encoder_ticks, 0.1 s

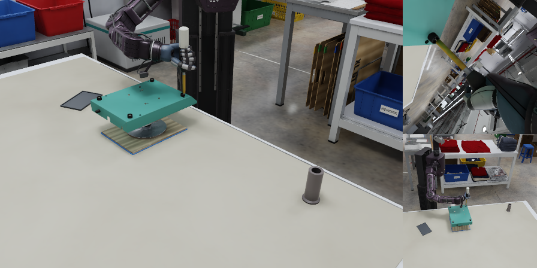R joints 25 53 -22 86 -46 61 8, 531 -210 256, 84 54 -9, -55 83 -12, 0, tips 29 54 86, 17 32 57, 5 30 57, -8 27 53, -19 26 51. Torso joints 709. Base. Camera 1664 -489 705, -83 22 -51, 25 97 1
2327,2651,1797,3028,1525,2745,2134,0,29,54,86,17,32,57,5,30,57,-8,27,53,-19,26,51,709,0,0,2048

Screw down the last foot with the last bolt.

2324,2647,1801,3020,1525,2749,2119,0,29,56,85,18,38,47,5,39,49,-9,38,46,-18,34,40,709,0,0,2048
